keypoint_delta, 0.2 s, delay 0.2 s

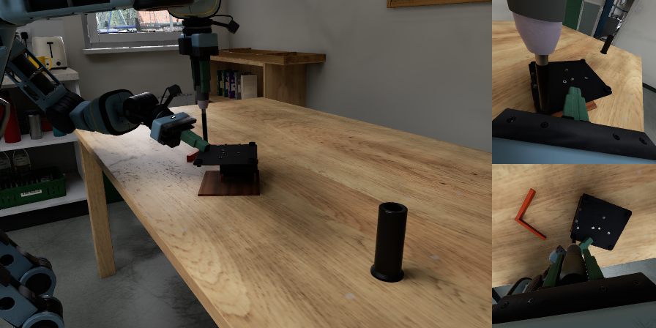R -109 131 1001, 1 100 1, 49 0 -87, 35. L -107 266 954, 79 37 -49, -53 0 -85, 0. Base. Camera 356, -1 31 95, 100 2 0

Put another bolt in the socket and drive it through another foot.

R501491500515500470481500530 L501503500498502501498502501 B500500500
